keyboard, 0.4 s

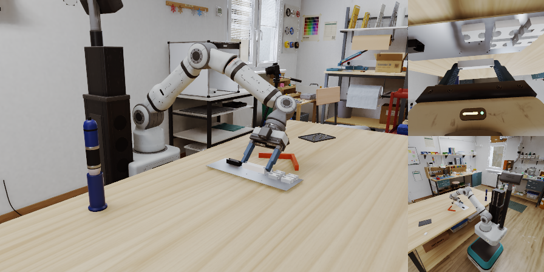R 165 335 937, -48 70 -52, 74 0 -68, 81. Base. Camera 1147, 0 25 97, 100 0 0

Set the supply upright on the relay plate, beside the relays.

> a1 f2 x7
